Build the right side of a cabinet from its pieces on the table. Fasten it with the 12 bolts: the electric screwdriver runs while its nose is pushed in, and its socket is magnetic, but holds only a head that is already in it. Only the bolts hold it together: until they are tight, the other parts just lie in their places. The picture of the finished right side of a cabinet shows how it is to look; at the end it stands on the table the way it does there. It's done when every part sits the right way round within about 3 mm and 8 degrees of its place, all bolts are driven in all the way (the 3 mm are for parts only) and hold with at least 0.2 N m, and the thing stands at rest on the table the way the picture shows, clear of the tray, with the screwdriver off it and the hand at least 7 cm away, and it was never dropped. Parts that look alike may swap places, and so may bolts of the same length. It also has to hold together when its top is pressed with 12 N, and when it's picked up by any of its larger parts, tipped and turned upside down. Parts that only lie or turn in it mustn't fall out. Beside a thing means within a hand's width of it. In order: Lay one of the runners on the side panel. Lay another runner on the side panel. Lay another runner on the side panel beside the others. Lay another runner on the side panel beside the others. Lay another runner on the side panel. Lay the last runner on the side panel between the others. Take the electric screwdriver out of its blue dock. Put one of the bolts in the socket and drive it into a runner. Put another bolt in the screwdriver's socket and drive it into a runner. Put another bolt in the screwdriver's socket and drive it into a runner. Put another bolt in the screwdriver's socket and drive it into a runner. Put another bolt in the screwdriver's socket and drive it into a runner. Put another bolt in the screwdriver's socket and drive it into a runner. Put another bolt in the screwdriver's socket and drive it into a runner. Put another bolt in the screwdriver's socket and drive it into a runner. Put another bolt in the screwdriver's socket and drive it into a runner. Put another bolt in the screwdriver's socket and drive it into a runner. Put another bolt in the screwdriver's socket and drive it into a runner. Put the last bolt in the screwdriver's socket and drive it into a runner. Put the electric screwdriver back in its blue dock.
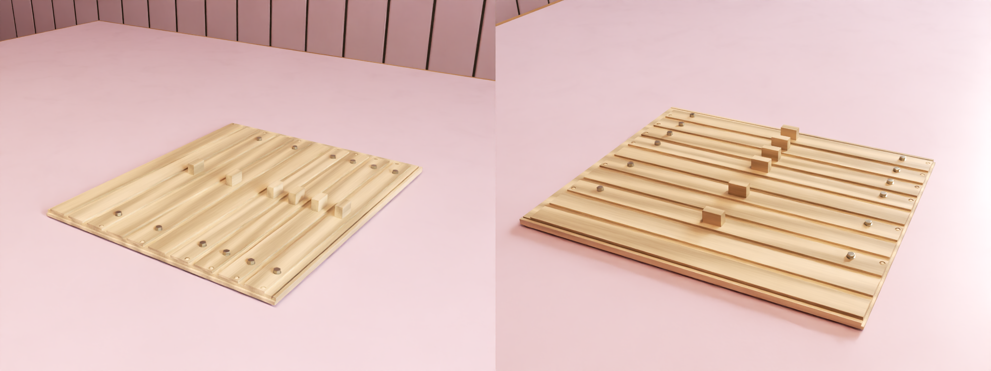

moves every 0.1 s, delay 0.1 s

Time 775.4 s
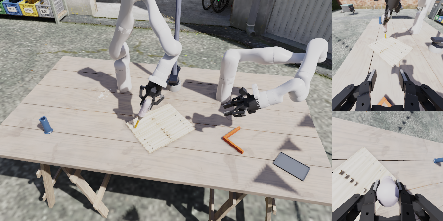C543 R472709481457585470410462520035e462592548 L571707471414549514516500599050e685655523

R502494500
R499492499
R495489497500501500500
R489485492500503499500
R480483487500506498500
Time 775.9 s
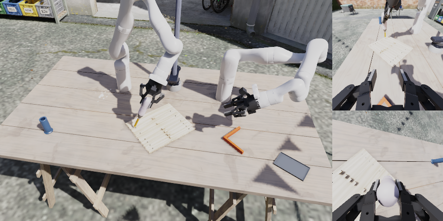C543 R471705480456585470410461521035e460591549 L571707471414549514516500599050e685655523

R470483481500509497500
R462485477499511496500
R457487475499512496500
R454487475498512496500
R451486477498512496500
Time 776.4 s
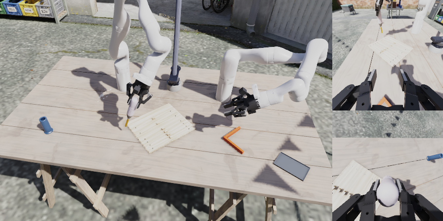C543 R453698469457587477413467537035e450589546 L571707471414549514516500599050e685655523

R450486480498512497500
R449486484498512497500
R448487487498512497500e485498498
R447487490497512497500
R448487491497512497500
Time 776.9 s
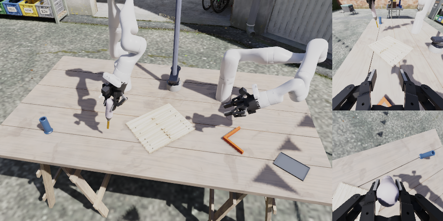C543 R426691460459590483422475557035e441588544 L571707471414549514516500599050e685655523

R447487494497512497500
R445487496497511497500
R444487500497511497500
R446487502497512497500
R448487504497512498500
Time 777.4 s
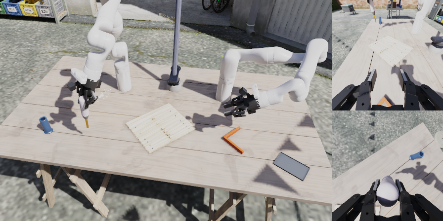C543 R397685458461591487434482573035e432587543 L571707471414549514516500599050e685655523

R447487507497511498500e488500499
R447486510497511498500
R447485512497511498500
R448485514496511499500
R450486516496511499500
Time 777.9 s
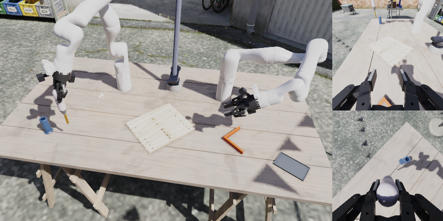C543 R369678463463592490450489586035e424587544 L571707471414549514516500599050e685655523

R451485519496511499500
R452485521497511498500
R453487521497510499500
R457490521497510499500
R464495520497509499500
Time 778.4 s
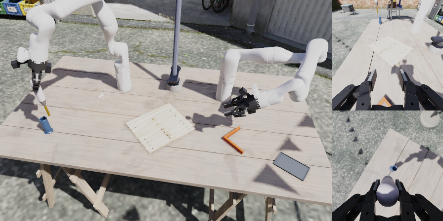C543 R343672473464593492468496595035e416587545 L571707471414549514516500599050e685655523

R472501516497506500500
R482509511499504500500e497501497
R490513507
R496511503500501500500
R498507501
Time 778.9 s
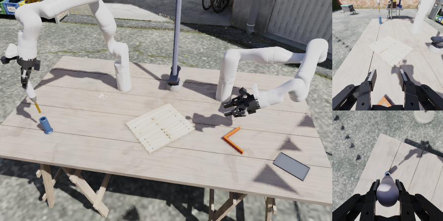C543 R332675480464593492476499597035e413588544 L571707471414549514516500599050e685655523

R499503500
R500500500
hold
hold
hold
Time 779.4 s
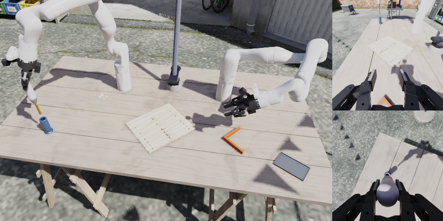C543 R332677480464593492477499597035e413588544 L571707471414549514516500599050e685655523

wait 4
R500500500
R500502500
R500508500
R500515500
R500522500
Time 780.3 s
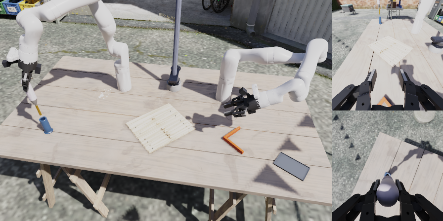C543 R332681480464593492477499597035e413589543 L571707471414549514516500599050e685655523

R500527500
R500532501
R500533502
R501531501
R501530500
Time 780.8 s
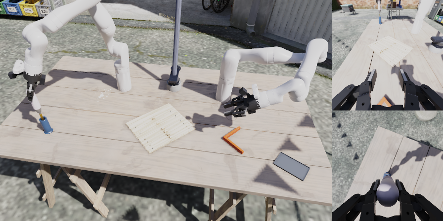C543 R331697480464593492477499597035e411591538 L571707471414549514516500599050e685655523

R501527500
R500520500
R501513500
R500508500
R500505500e502502495
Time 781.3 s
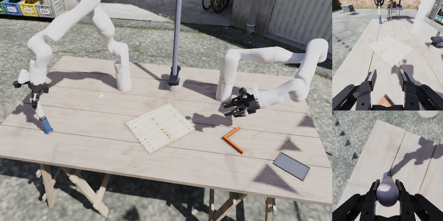C543 R332708480464593492477499597035e409593534 L571707471414549514516500599050e685655523

R500502500
R500502500500500500535
hold
hold
hold
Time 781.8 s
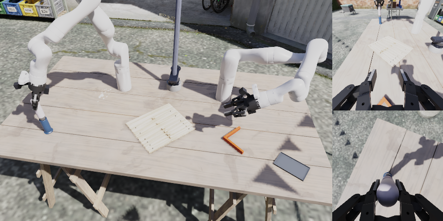C543 R331708480464593492477500597054e409593533 L571707471414549514516500599050e685655523

hold
hold
hold
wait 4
R502499500
R505498501
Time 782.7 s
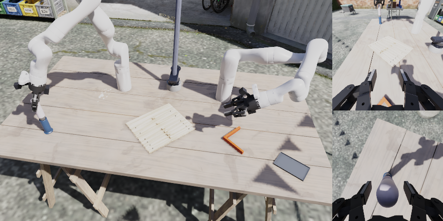C543 R332709480464593492477499597070e409593533 L571707471414549514516500599050e685655523

R511497502
R517495505
R524492506
R527487507
R529483508
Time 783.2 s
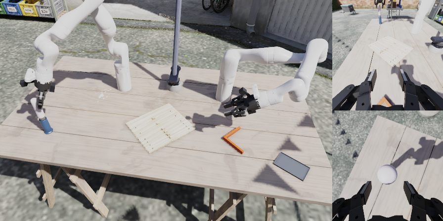C543 R342705482464593492476500597070e416590539 L571707471414549514516500599050e685655523

R527481507
R522482504
R515485502
R509490501
R504495501
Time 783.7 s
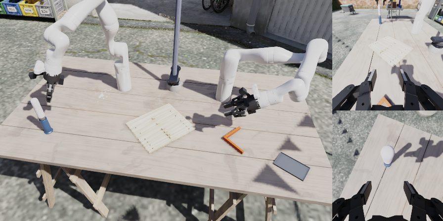C543 R352697485464593492476500597070e422586548 L571707471414549514516500599050e685655523

hold
hold
hold
hold
hold
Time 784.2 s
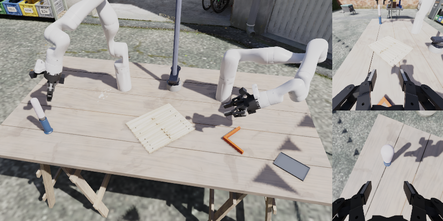C543 R352696485464593492477499597070e422586549 L571707471414549514516500599050e685655523

hold
hold
hold
hold
hold
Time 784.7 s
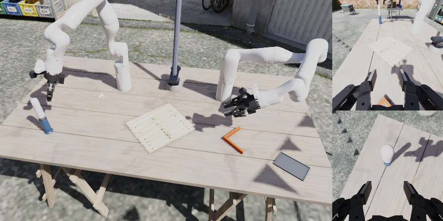C543 R352696485464593492477499597070e422586549 L571707471414549514516500599050e685655523

done
